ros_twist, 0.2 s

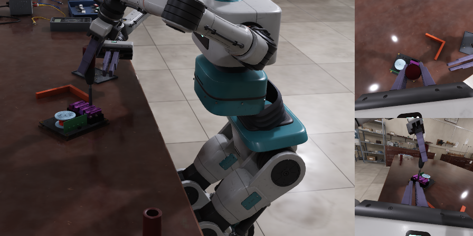R 421 -88 100, 24 95 -21, 97 -25 1, 10. L 499 48 170, 39 -18 -90, -42 -91 0, 37. Base. Camera 589 1675 758, -20 -88 -42, -98 21 4

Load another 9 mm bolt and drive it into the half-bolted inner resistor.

right_twist: {linear: {x: 0.000, y: 0.000, z: 0.000}, angular: {x: 0.00, y: 0.00, z: 0.00}}
right_gripper: {position: 0.010}
left_twist: {linear: {x: 0.009, y: -0.009, z: -0.005}, angular: {x: 0.00, y: 0.00, z: 0.00}}
left_gripper: {position: 0.026}
cmd_vel: {linear: {x: 0.000, y: 0.000}, angular: {z: 0.00}}
